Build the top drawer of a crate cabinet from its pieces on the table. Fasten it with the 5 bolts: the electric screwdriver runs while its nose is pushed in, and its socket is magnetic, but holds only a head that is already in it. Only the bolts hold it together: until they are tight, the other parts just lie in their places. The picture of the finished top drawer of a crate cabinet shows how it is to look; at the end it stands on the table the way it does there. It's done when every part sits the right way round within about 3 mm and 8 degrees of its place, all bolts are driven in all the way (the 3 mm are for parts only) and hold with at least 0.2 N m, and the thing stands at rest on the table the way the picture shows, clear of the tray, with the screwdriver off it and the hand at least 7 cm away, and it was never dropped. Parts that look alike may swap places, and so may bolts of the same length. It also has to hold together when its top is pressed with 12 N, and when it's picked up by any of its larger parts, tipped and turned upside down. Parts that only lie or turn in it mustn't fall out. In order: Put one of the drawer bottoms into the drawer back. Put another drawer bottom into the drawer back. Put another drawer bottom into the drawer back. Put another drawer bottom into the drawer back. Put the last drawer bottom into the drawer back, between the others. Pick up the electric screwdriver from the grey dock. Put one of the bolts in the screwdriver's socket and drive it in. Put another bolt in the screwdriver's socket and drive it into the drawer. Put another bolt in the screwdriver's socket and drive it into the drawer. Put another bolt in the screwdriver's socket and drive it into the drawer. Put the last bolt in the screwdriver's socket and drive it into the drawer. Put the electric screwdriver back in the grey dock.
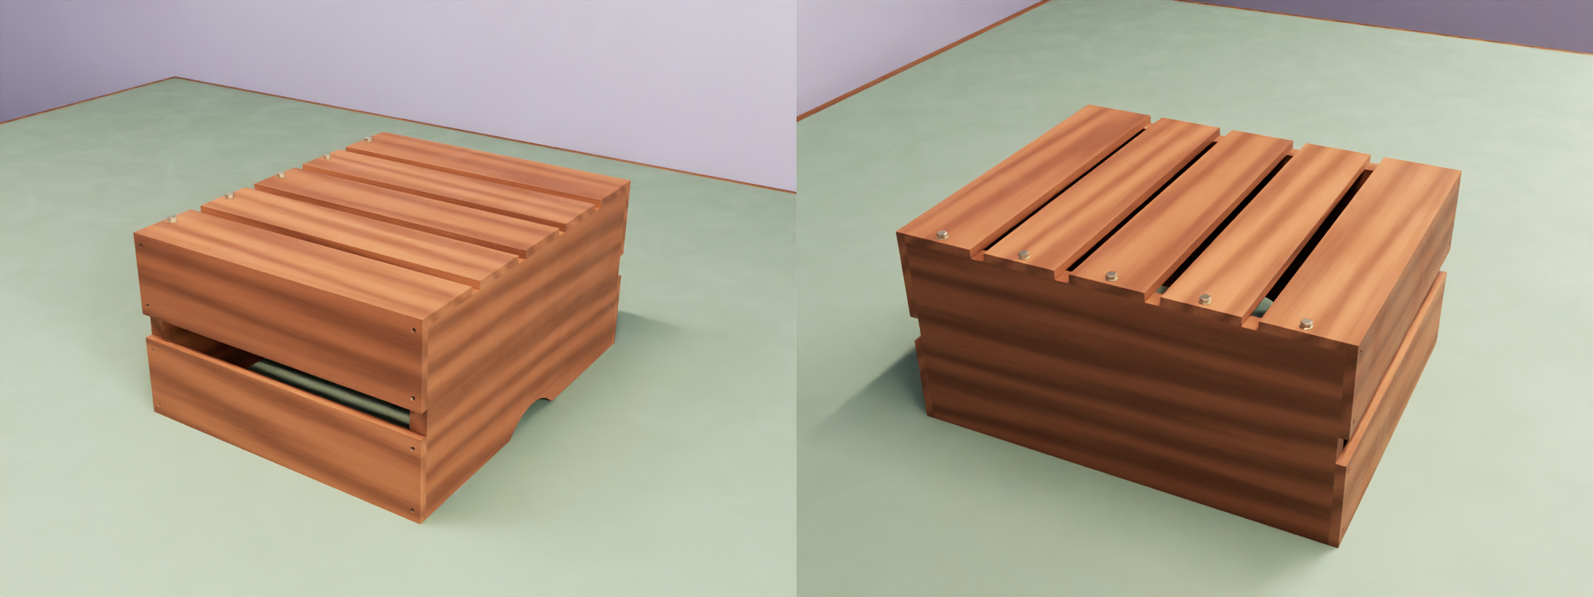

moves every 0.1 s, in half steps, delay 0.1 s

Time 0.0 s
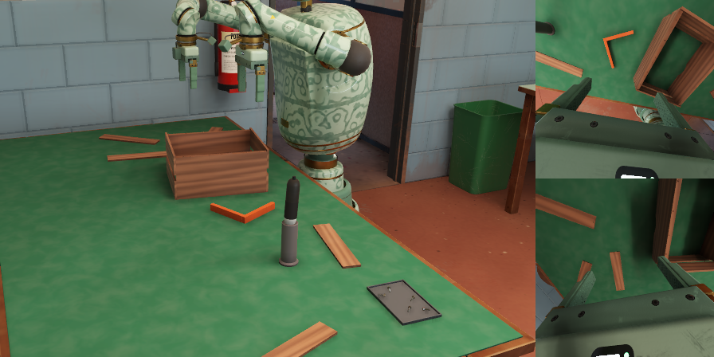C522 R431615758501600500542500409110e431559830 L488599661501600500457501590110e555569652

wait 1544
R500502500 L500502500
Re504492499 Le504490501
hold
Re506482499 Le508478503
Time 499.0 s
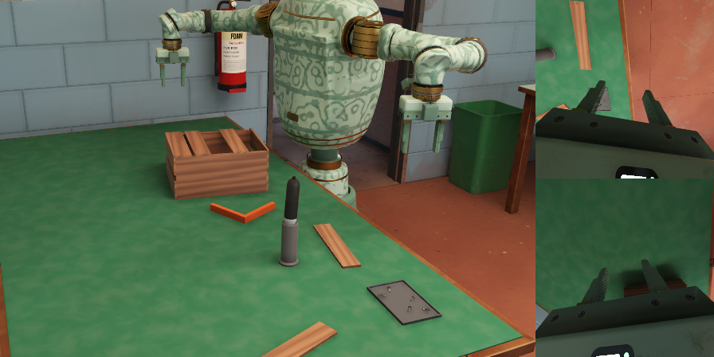C522 R415622785500600499596500527057e439575852 L593614595500600500600500509066e631567655

R481478596e554444559 L570506456e495508495
R481478596 L556502464498504498500
R481478596 L537500473
R484482593502502498500e549454536 L523500483
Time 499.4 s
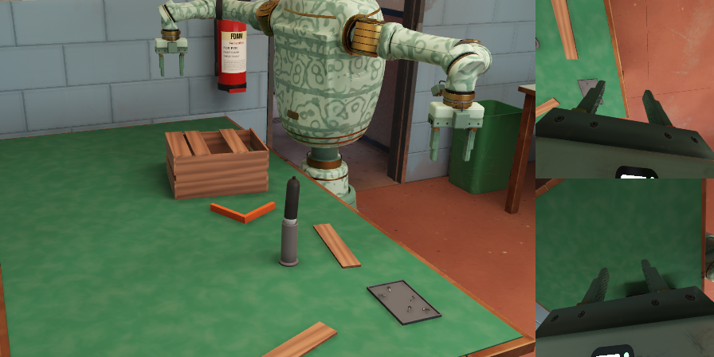C522 R411618805500600499596500527057e451564865 L608615587500600500600500506066e631567655

R486484581 L509498491e496502497
R490486565
R493492545500500500500 L500500500500502500500
R493494529
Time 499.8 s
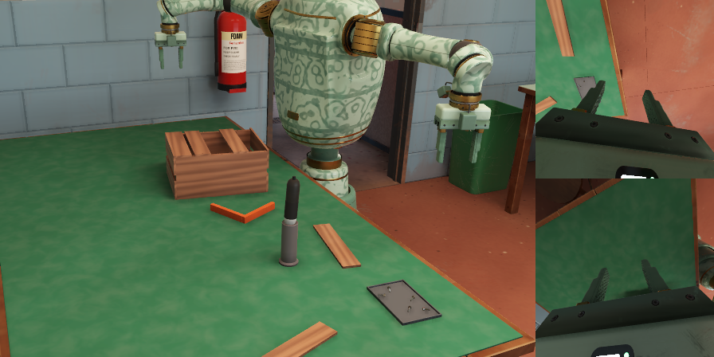C522 R408615820501600500597499526057e460557872 L610615585500600500600500506066e630568654

R496498516 L498500500500500500500
hold
hold
hold
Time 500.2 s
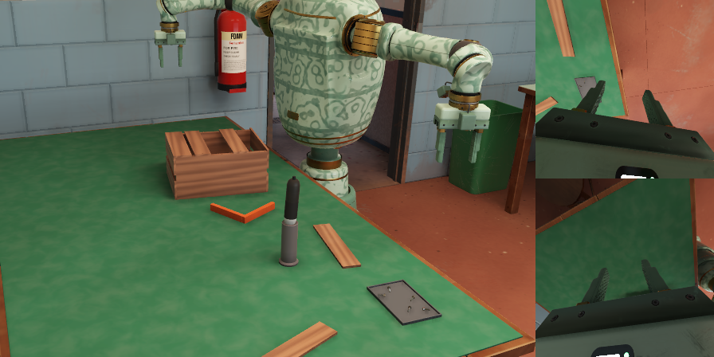C522 R407614824501600500597499526057e462555873 L609615585500600500600500505066e630568654

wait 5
B500502498
B499506494
B498511490
B497515487
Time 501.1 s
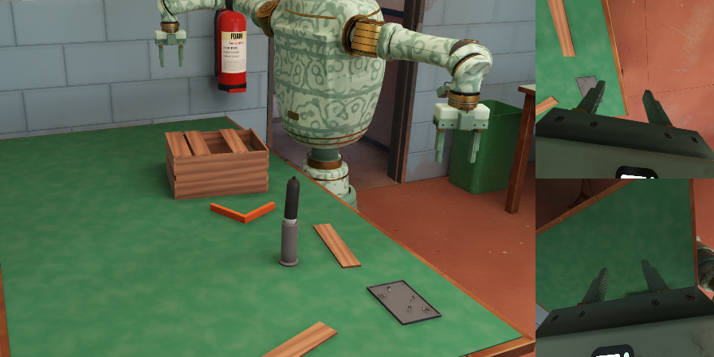C522 R408615824501600500597499525057e463555873 L608615584500600500600500504066e629568652

B496519483
B495523479
B495527475
B494530472
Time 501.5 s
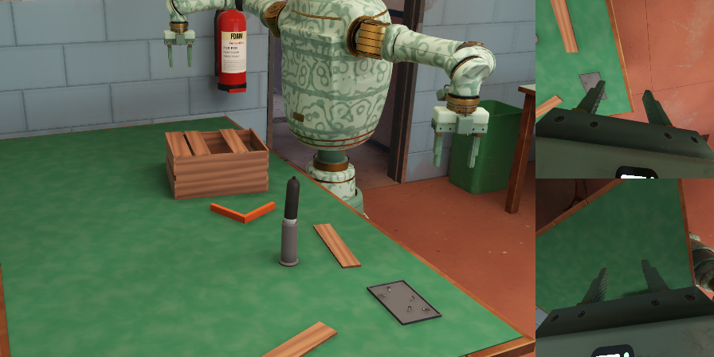C522 R417615826501600500598499520057e474555871 L605615576500600500600500499066e630568643

L502500498 B494533469
B493537466
B493540463
B493542460
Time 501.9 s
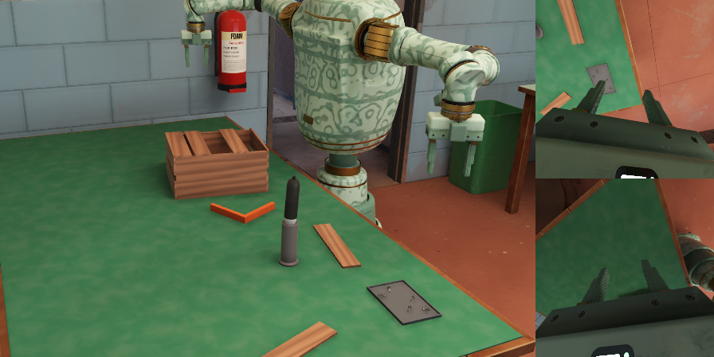C522 R433615828501600500599499512057e494555868 L598615562500600500600500490066e629568627

B492545458
B491547457
B492549456
B492550454
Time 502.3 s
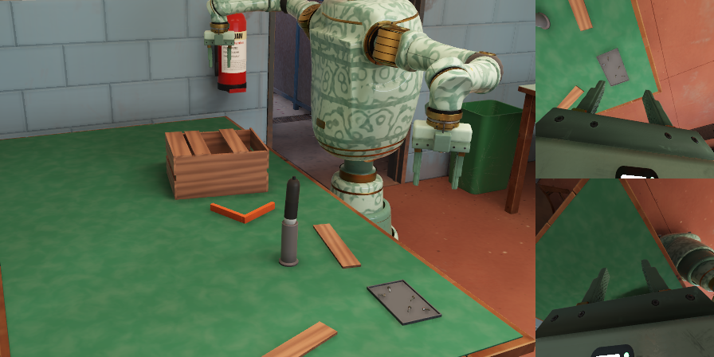C522 R455615828501600500600499499057e521555861 L587615544500600500598500478066e624568605

B491551453
B491551452
R502498500 B491551453
B491551453
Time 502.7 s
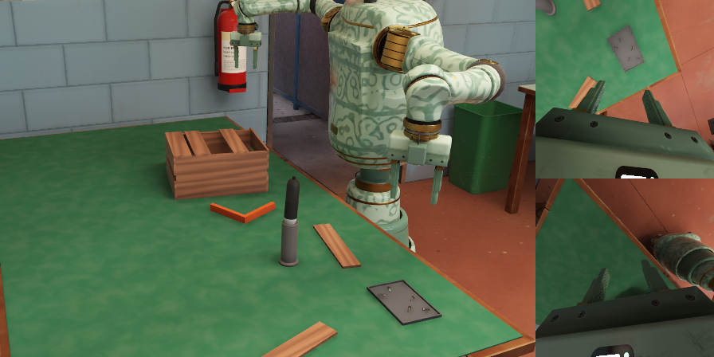C522 R480614825501600500599499485057e550555849 L571615526500600500594500465066e617568581

B492551453
B492551453
B491549455
B492547456
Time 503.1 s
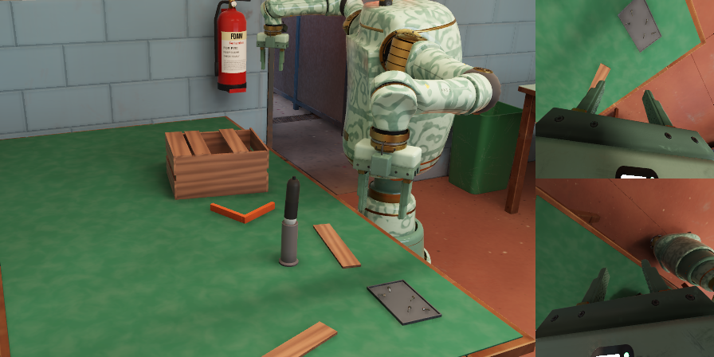C522 R505614819501600500596499472057e576555832 L552615510500600500588500452066e606568558

B492545458
B492543460
B493541463
B493538465
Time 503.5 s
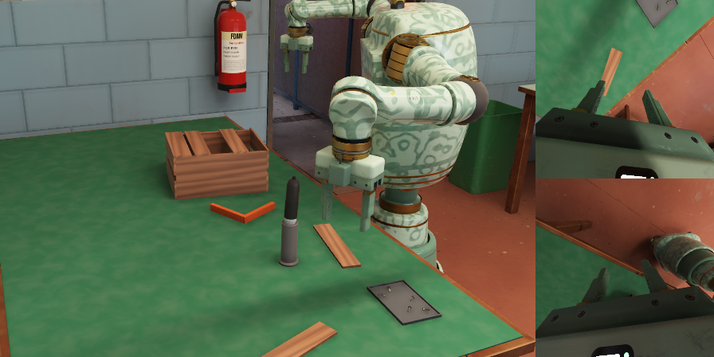C522 R526614811501600500592499460057e599555815 L534615498500600500581500442066e593568539

B494535468
B494531471
B495528474
B495524478
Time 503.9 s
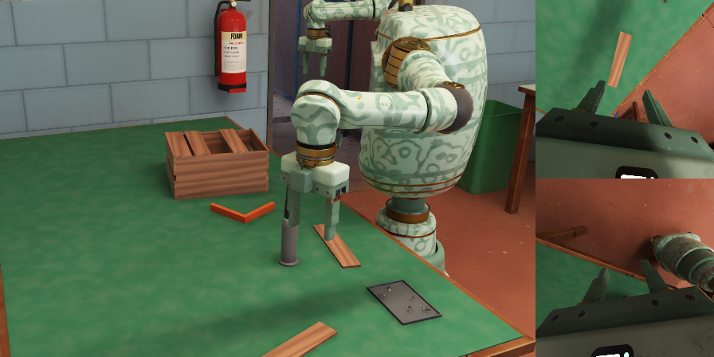C522 R541614802501600500587499451057e614555799 L519615490500600500575500434066e582568525

B496520482
B497516485
B498512489
B498507493
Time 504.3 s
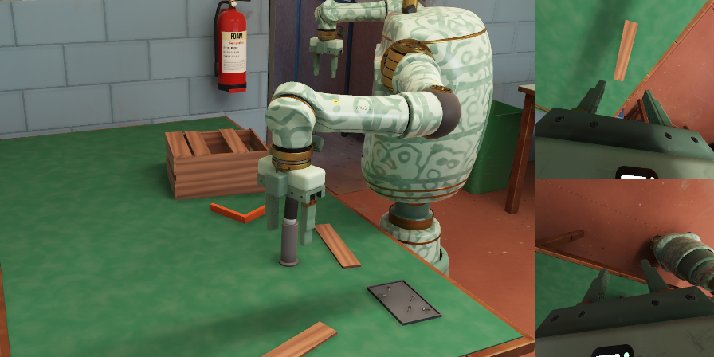C522 R550614796500600500584499446057e622555789 L510615486500600500571500430066e574568518

hold
hold
hold
hold
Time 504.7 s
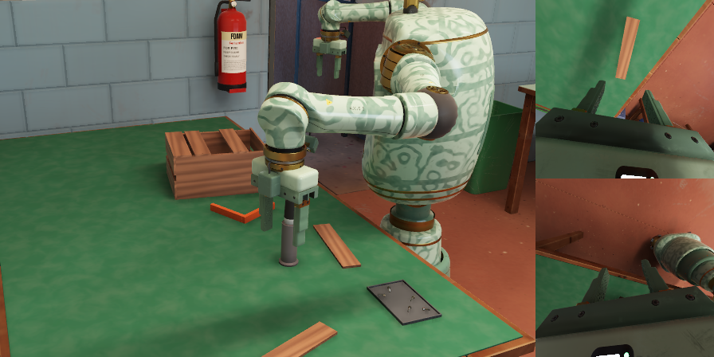C522 R552614795500600499584499445057e624555787 L508615486500600500570500429066e573568516

hold
hold
hold
hold
hold
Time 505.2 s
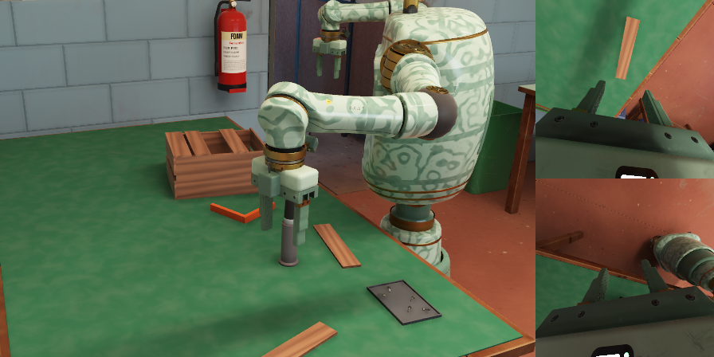C522 R551614796501600499584499445057e624555787 L508615486500600500570500429066e573568516

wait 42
L502506500
L502518500
L502538500
L500558502
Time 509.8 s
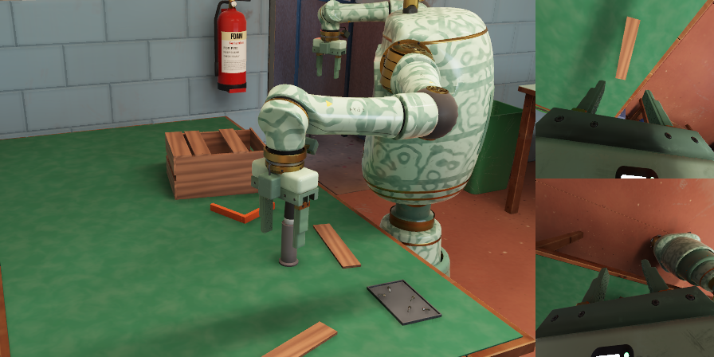C522 R551614795501600499584499445057e624555787 L508617486500600500570500429066e573568516

L500576502
L500592500
L502602500
L502606500
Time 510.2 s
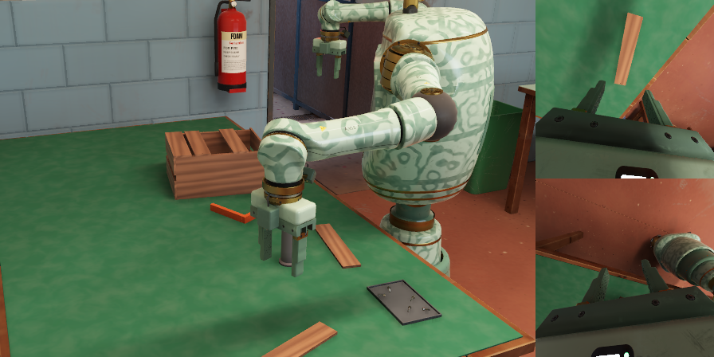C522 R551614795501600499584499445057e624555787 L508630486500600500570500429066e573569516

L502606502
L500606502
L500598500
L500584498
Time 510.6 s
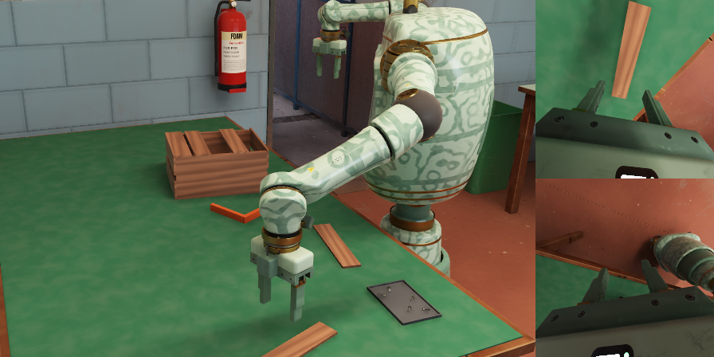C522 R551614795501600499584499445057e624555787 L508655486500600500570500429066e565569517

L500564498
L500544498
L500526498
hold
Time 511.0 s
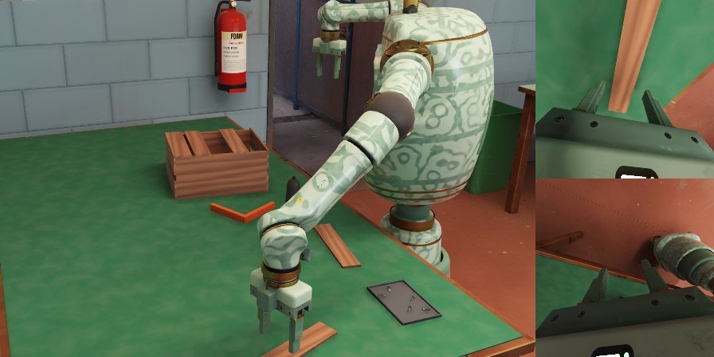C522 R551614795501600499584499445057e624555787 L509670486500600500570500429066e555571520

L498502500
hold
hold
hold
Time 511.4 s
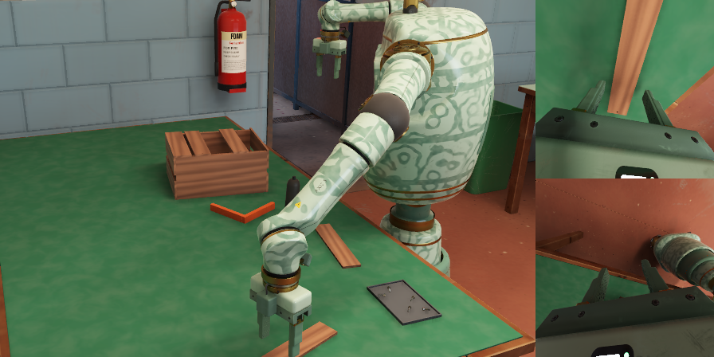C522 R551614795501600499584499445057e624555787 L508671486500600500570500429066e553572521

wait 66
L502500500500500500493
L500504502
L500508502500498500496
L500516500
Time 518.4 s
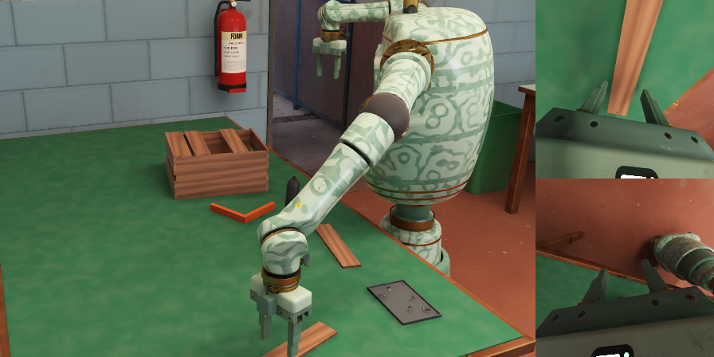C522 R551614795501600499584499445057e624555787 L508672486500600500570500429059e553572521

L502524500
L502526500
L502524500
L500518500
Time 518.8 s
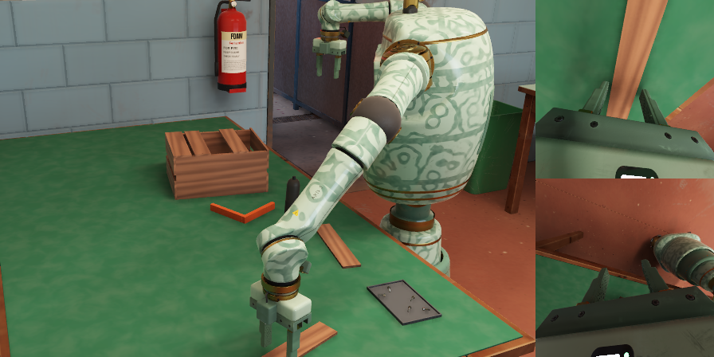C522 R551614795501600499584499445057e624555787 L509676486500600500571500430055e549574522

L500510500e500510502
L500504500
hold
hold
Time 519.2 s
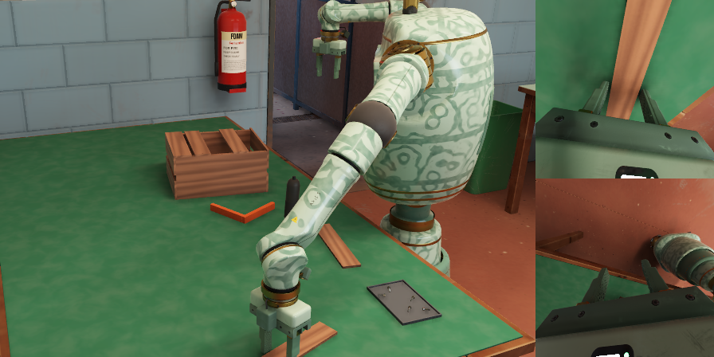C522 R551614795501600499584499445057e624555787 L509679486500600500571500430055e548576523

L500500500500500500493
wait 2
L502498500500500500504
hold
L500498500500500500493
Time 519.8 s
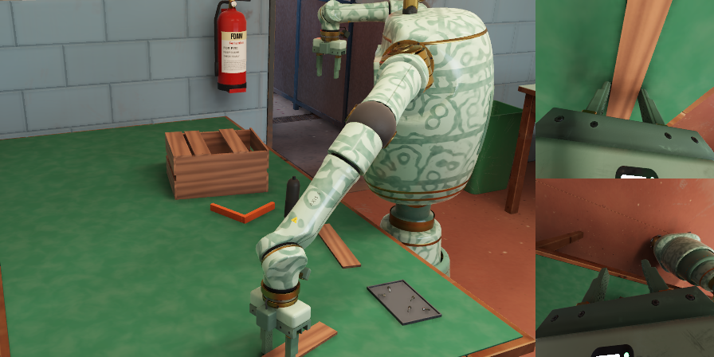C522 R551614795501600499584499445057e624555787 L508679486500600500571500430049e548576523

L500500500
L500500500500500500493
hold
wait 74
L500490502
